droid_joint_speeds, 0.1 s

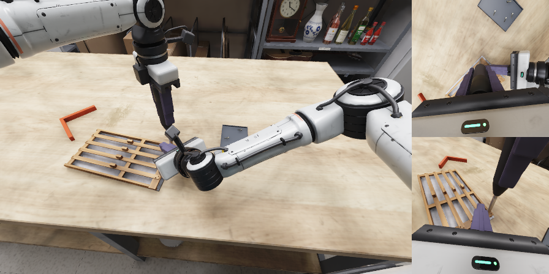R joints 81 18 -113 108 8 -60 -82, 531 59 40, 75 40 -53, 47 -88 0, 0. L joints 103 7 -102 61 106 -88 -10, 553 35 149, 1 0 -100, -88 -47 -1, 36. Torso joints 286. Base. Camera 147 -13 493, 66 -11 -74, -16 -99 0

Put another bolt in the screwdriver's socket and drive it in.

[0.00, 0.00, 0.00, 0.02, -0.01, -0.01, 0.00, 0.97, 0.06, 0.00, 0.05, -0.02, 0.02, -0.08, -0.01, 0.79, 0.001, 0.000, 0.000, 0.00]
